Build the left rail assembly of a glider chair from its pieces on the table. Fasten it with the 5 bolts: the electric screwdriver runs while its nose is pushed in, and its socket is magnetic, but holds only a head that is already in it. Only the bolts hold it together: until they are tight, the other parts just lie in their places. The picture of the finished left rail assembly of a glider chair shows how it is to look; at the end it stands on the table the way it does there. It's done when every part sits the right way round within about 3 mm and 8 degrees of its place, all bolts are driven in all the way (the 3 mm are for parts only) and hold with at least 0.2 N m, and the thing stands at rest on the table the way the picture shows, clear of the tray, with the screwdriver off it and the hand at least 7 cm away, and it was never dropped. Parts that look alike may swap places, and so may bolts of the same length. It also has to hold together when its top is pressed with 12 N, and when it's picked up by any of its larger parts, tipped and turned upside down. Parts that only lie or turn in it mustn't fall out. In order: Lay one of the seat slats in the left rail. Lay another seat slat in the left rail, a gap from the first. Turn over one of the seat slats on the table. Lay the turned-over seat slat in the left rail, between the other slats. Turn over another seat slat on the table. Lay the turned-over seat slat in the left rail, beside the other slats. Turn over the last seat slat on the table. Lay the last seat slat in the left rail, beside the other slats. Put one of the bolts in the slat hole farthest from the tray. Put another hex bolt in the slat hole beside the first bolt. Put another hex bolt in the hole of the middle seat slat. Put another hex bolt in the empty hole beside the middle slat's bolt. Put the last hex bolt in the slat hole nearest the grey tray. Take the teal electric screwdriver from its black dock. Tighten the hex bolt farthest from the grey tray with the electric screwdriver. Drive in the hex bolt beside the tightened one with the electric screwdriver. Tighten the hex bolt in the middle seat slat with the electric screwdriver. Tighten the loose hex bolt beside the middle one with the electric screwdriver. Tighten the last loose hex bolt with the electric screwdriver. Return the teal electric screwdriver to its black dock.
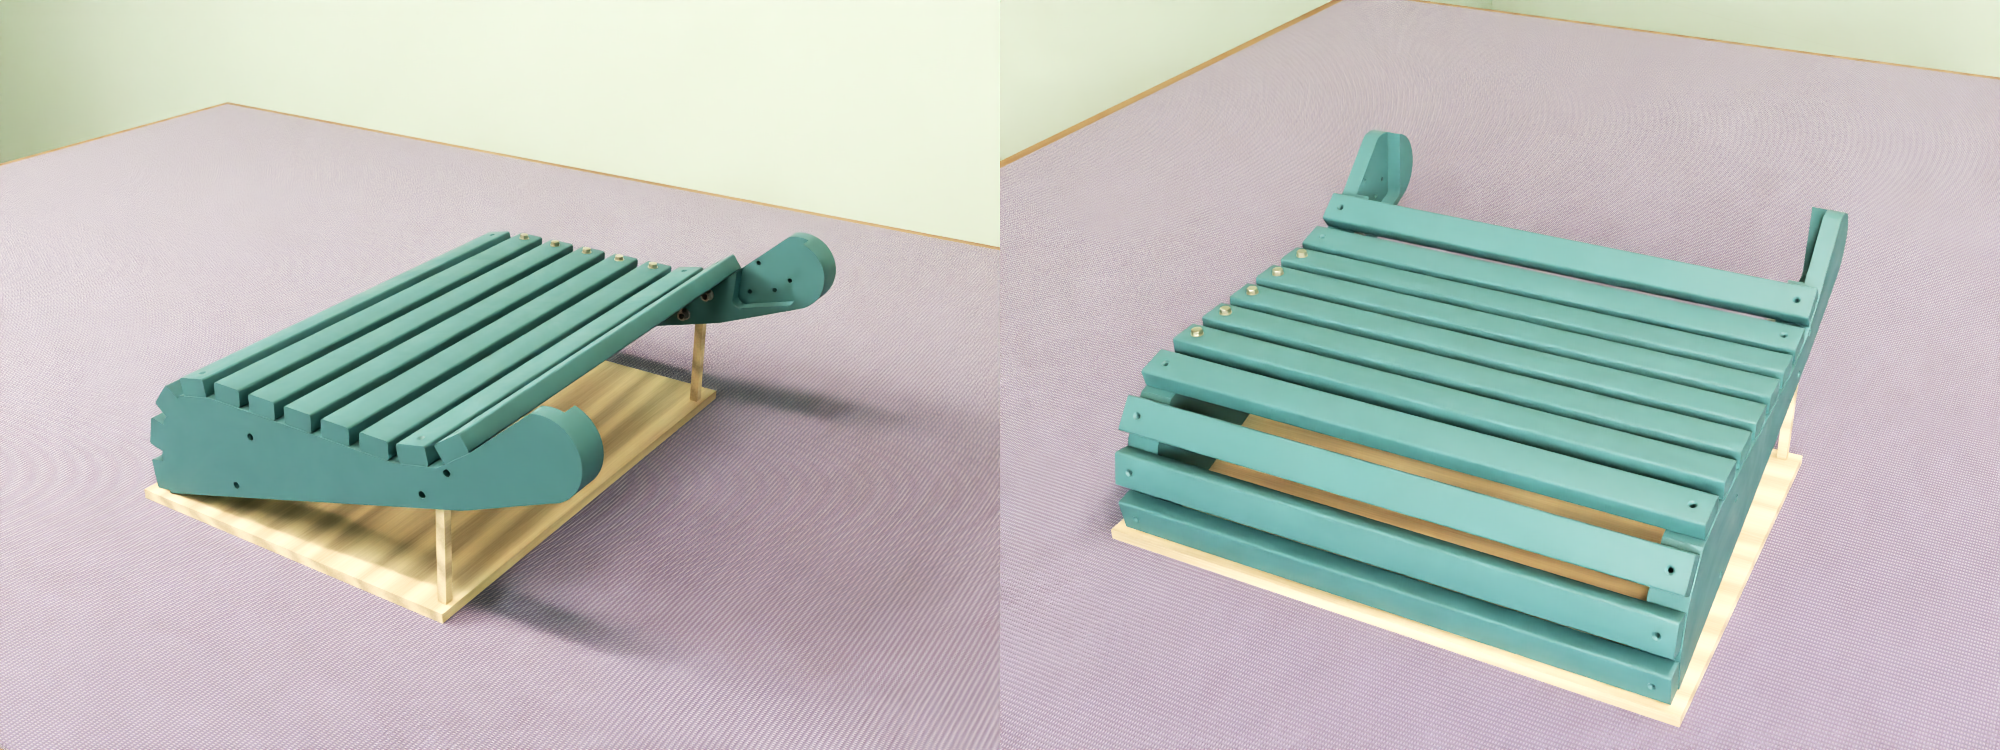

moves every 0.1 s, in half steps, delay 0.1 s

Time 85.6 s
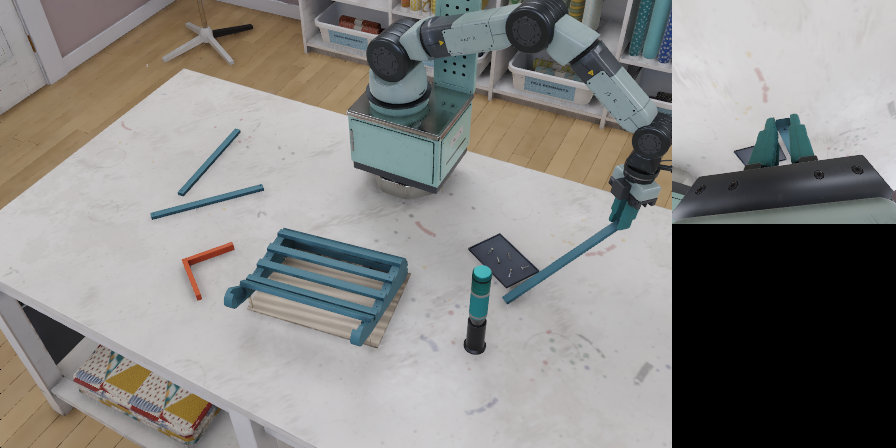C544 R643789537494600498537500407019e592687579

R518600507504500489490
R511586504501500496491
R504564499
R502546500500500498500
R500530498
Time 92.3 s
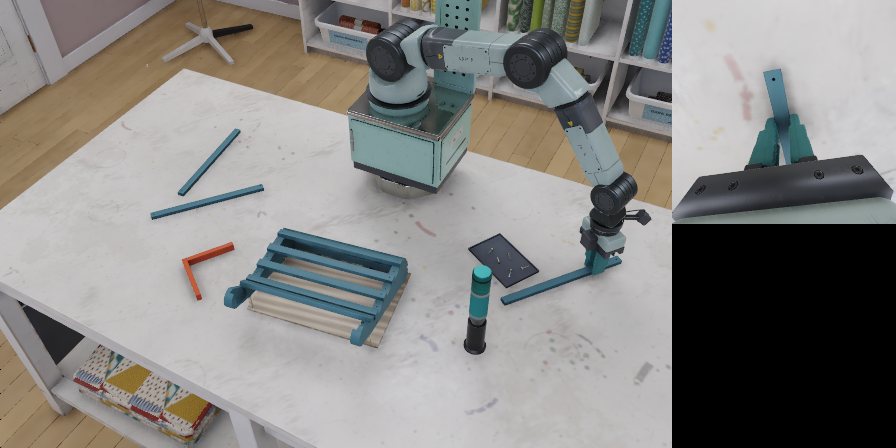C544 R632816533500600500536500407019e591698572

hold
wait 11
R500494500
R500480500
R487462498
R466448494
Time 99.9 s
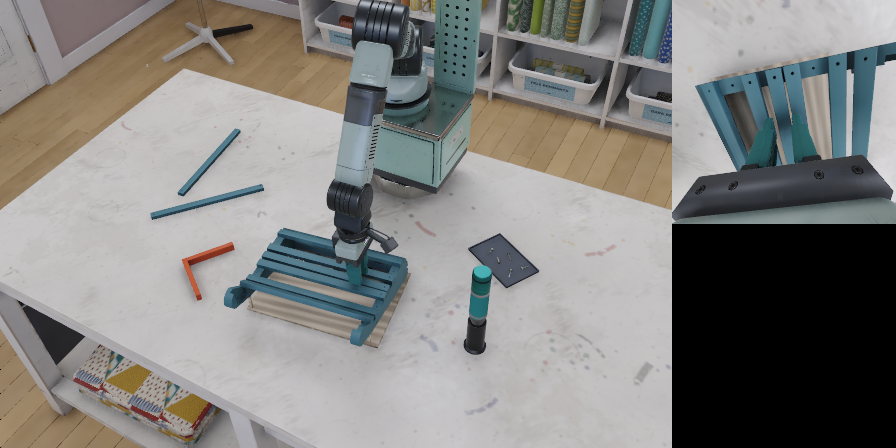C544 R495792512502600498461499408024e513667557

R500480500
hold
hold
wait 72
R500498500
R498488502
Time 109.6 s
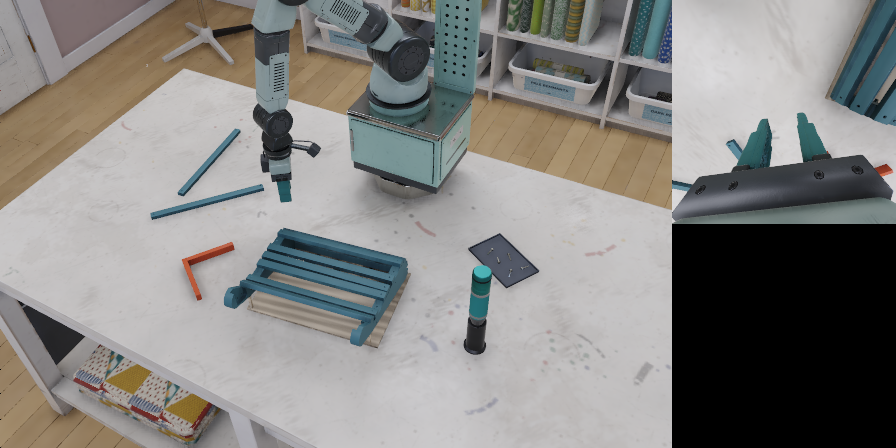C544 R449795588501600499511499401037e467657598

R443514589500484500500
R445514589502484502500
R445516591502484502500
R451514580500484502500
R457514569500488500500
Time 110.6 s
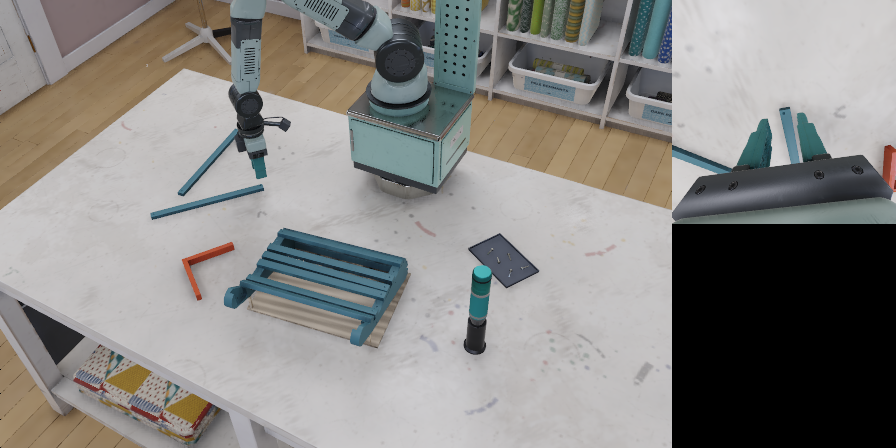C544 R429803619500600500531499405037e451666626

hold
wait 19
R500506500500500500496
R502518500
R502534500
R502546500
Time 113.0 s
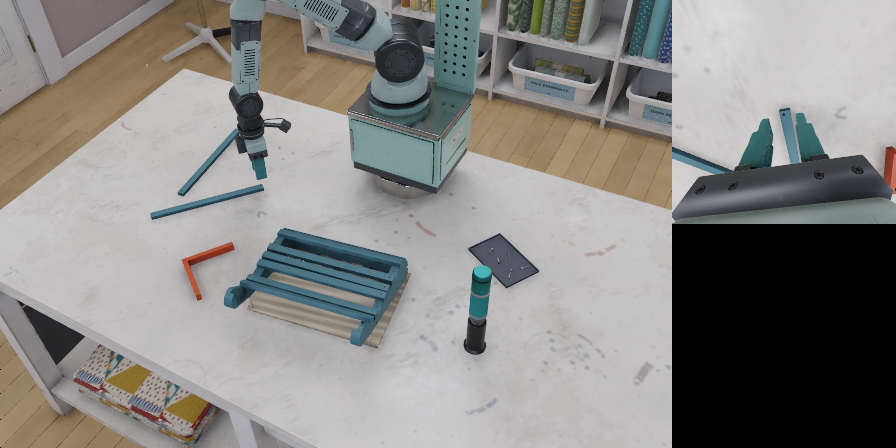C544 R429805619500600500531500405033e450667625

R502544500
R500534500
R500522500
R500516500
R500512500
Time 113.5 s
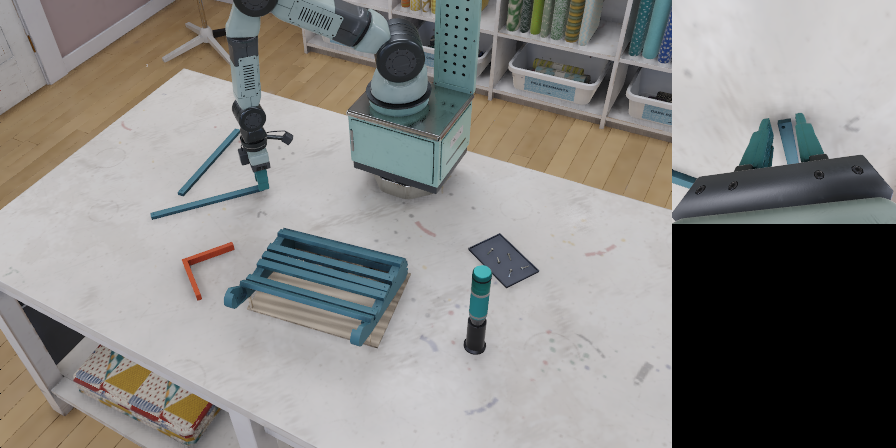C544 R430814619500600500531500405033e445676623

R500508500
R500506500
R500506500
R500504500500500500484
R500502500
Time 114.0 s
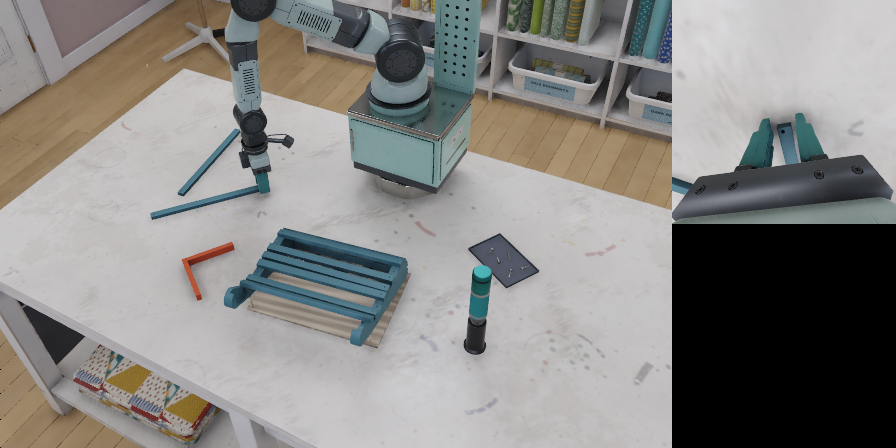C544 R430816619500600500531500405033e444677622

hold
hold
hold
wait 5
R500496500
R500482500
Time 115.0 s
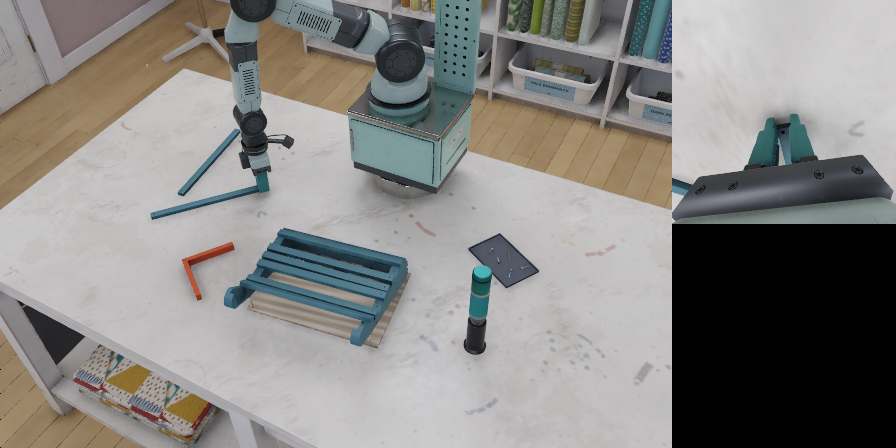C544 R430816619500600500531500405019e444677622

R498462500499500504500
R498434500496500511497
R500410500495500515500
R498394500493500519500
R500388500493500519500
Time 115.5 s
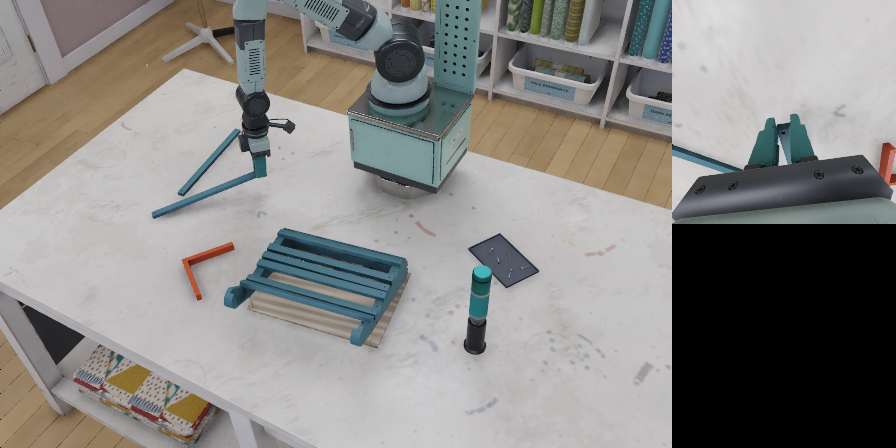C544 R429798619490599496531500405019e456661626

R500386502493500519500
R500386500493500519500
R500386500493500519500
R500386500493500519507
R500388500493500518500
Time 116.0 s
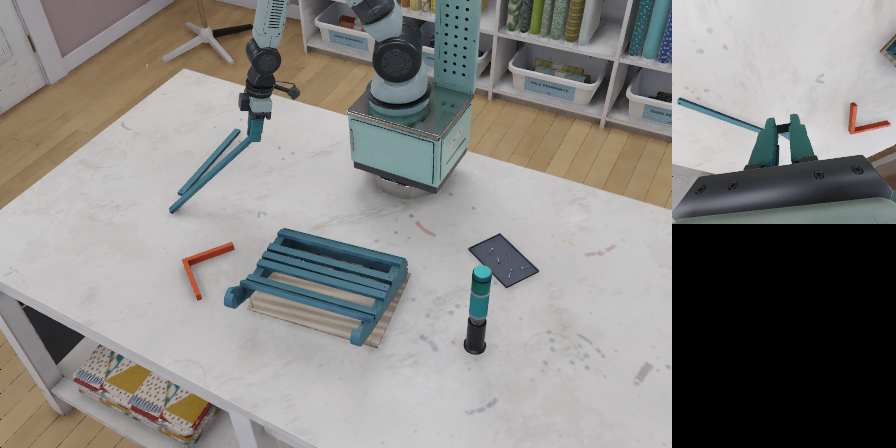C544 R430768619473596491531500405019e483640634

R498390500493500518500
R498392500495500517500e615464496
R498398500497498515500
R497420496498492502500
R497444494503488485500
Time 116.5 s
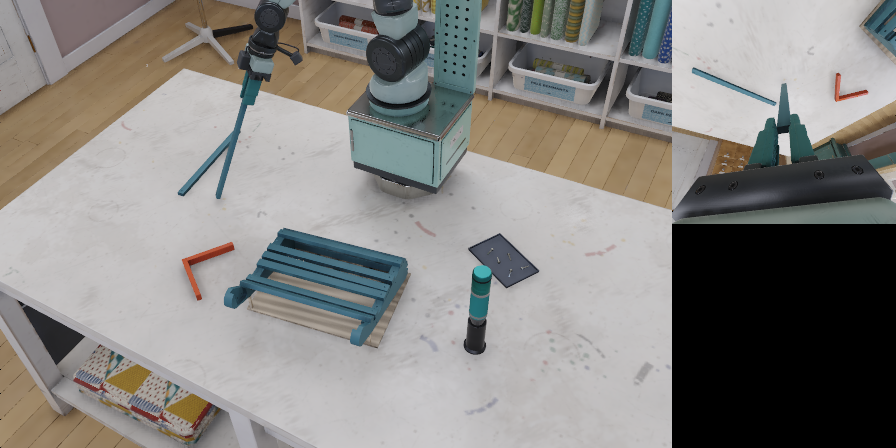C544 R429744619462591488532501405019e507632634

R497472492512480465500
R497490494522476451500
R496500499527474448500
R494500499531474448490
R496502499535474447500
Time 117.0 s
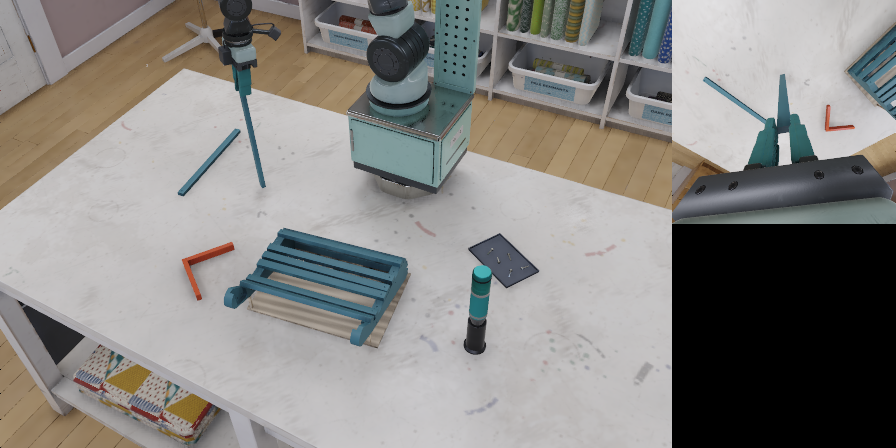C544 R429738618503600501552500415019e493636639

R495502497538474449500
R495502497538472453500
R493502493539472455500
R487506486536476461500
R477512474531482470500
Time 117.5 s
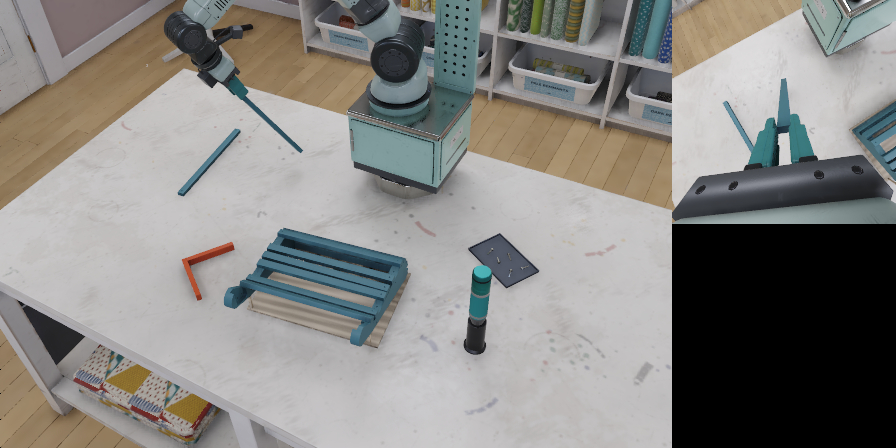C544 R427738616538584538571500430019e465651633

R459524452521488480500
R441534431
R433540423498498502500e441574452
R431544421490500510500
R431548423482500515500
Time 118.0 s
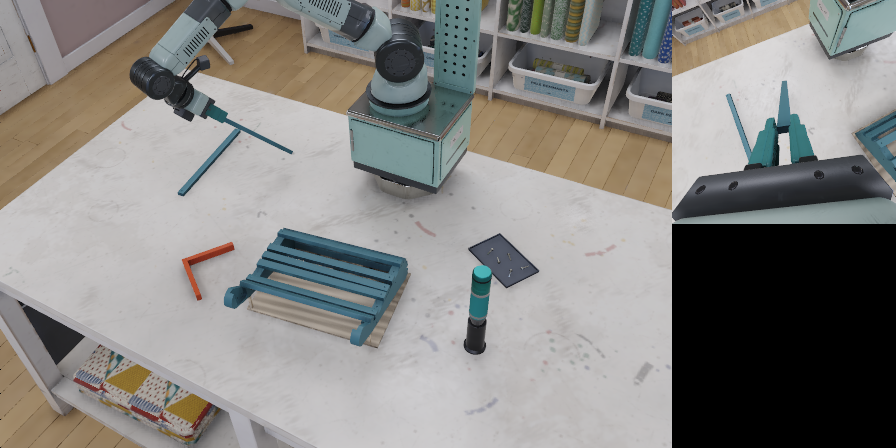C544 R414746601541578547575500434019e451667621

R431556421479500518500
R431564421476500523500
R434570424474500523500
R439578430472500525500
R442588435472500525500e479548496
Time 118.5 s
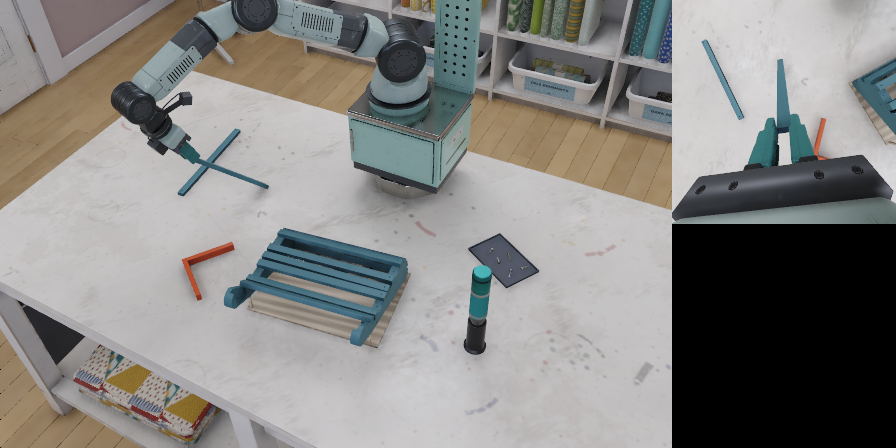C544 R397761582527591530575500433019e443682612

R447594442470498526500
R452600450470498526500
R460602458470500526500
R467608465472500525500
R475608472479500518500
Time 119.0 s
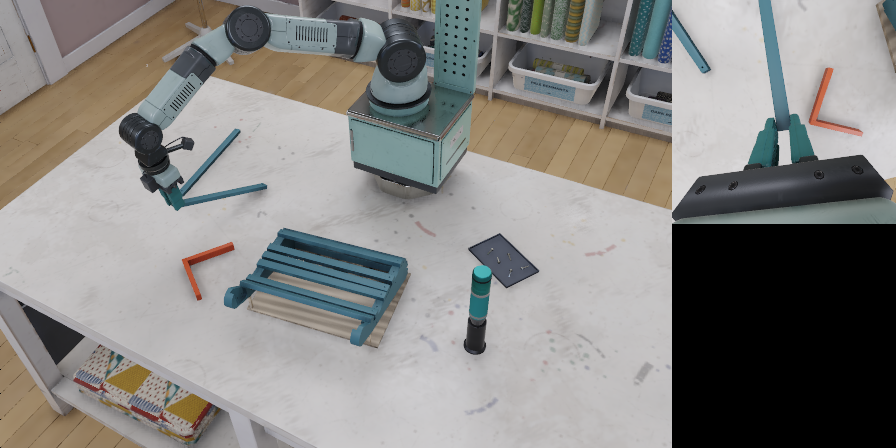C544 R385787568507599507575500434019e438694611

R480606479488500510491
R487594486493500505491e486568492
R492576491497500505490
R495556495
R495538497
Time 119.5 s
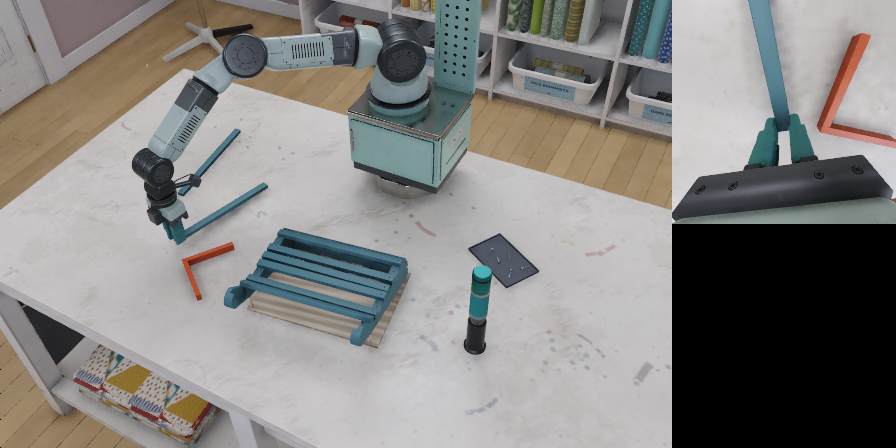C544 R381811564501600501575500434019e435711609

R496524501496500503500
R498516500
R500510500
R500506500
hold
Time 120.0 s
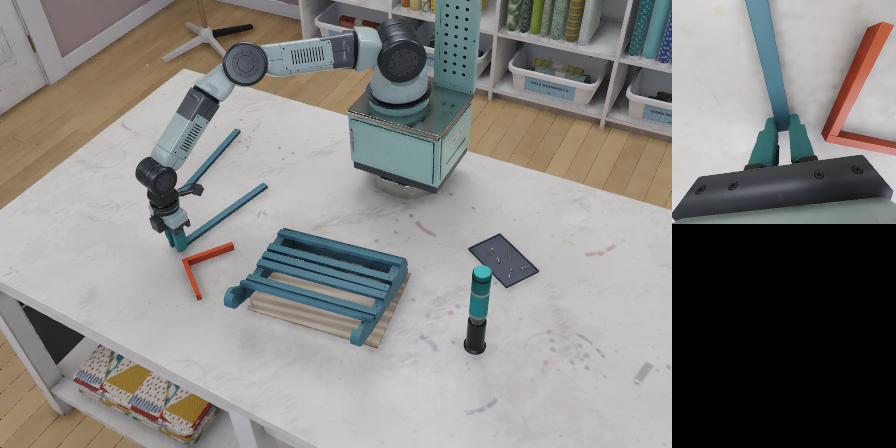C544 R381816564500600500575500434019e435714609

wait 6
R500502500500500500515
hold
hold
hold
R500496500
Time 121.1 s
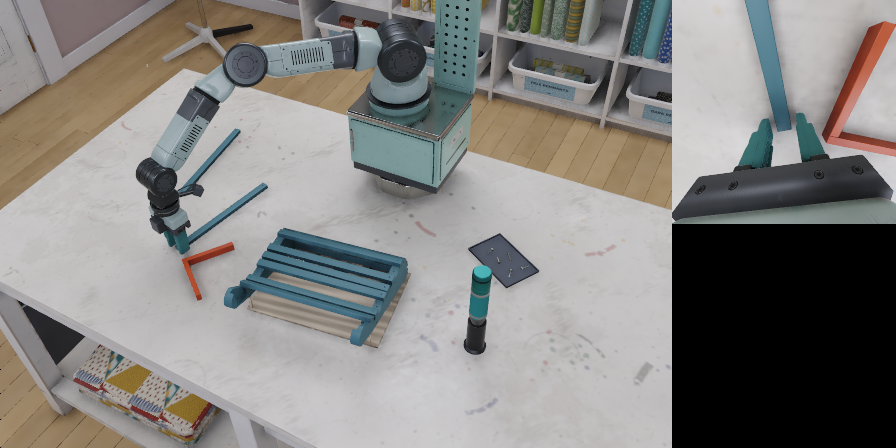C544 R381816564500600500575500434034e435714608

R500484502
R508474509
R521470525
R538472544
R556474561e507424560
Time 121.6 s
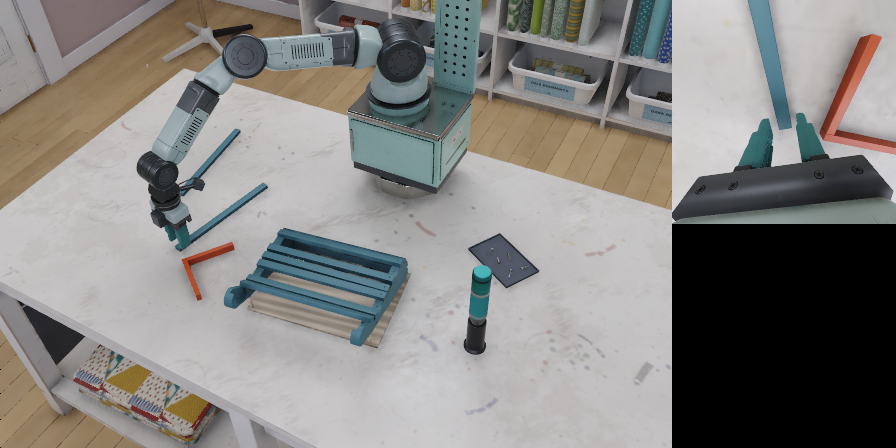C544 R384811567500600500575500434034e435704614

R566478572
R569480577
R569482577
R569482579
R569482577
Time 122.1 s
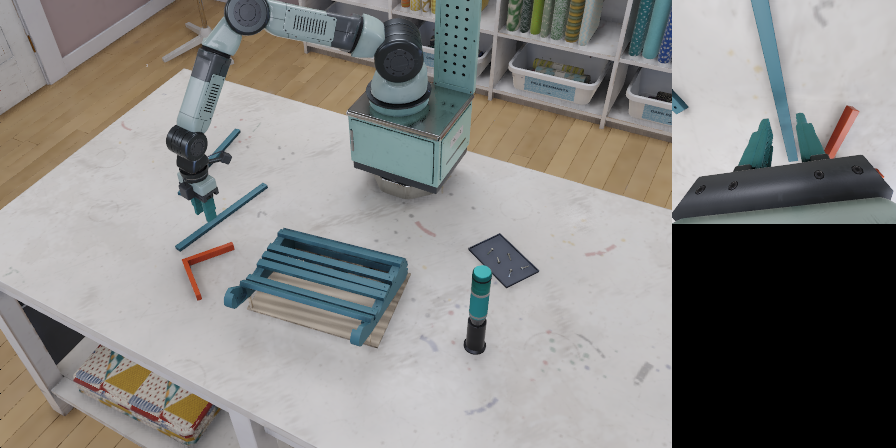C544 R399806584500600500575500434034e438688626

R567482579e528444546
R564484574
R557486567
R546492553
R528506530
